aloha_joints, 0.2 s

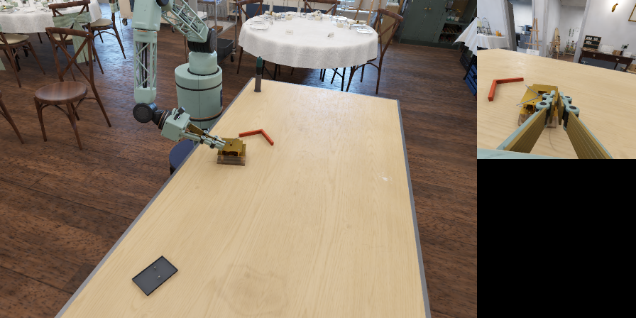R joints 109 54 108 79 70 -162, 98 -770 99, 90 -22 -38, -24 -97 0, 6. Torso joints 50. Base. Camera 63 -1917 867, 8 80 -59, 100 -9 2
[1.899, 0.946, 1.891, 1.375, 1.228, -2.822, 0.04, 0.050, 0.000, 0.000, 0.000]

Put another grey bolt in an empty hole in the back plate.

[1.899, 0.945, 1.892, 1.374, 1.228, -2.822, 0.12, 0.050, 0.000, 0.000, 0.000]
